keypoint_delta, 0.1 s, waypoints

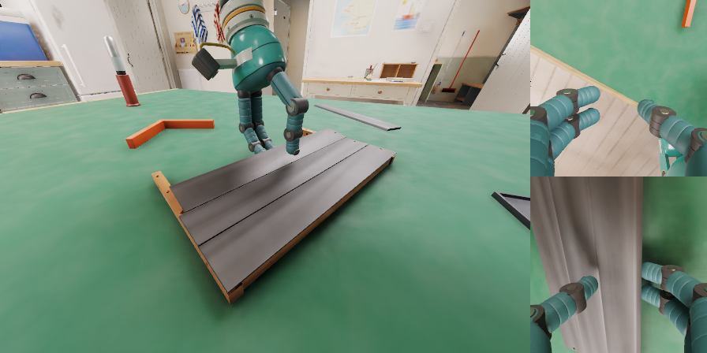R 19 105 247, 28 91 -32, -60 42 68, 38, tips 0 -28 146, 12 27 147, -12 27 147. L -403 -120 216, 0 100 0, 100 0 4, 34, tips 0 26 145, 12 -25 147, -12 -25 147. Base. Camera 138, 0 54 84, 100 0 0

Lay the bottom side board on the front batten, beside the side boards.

R502487497491508511499498502t500504499i500497499m500497499 L499501500498499501507500501t500500500i500500500m500500500 B500500500
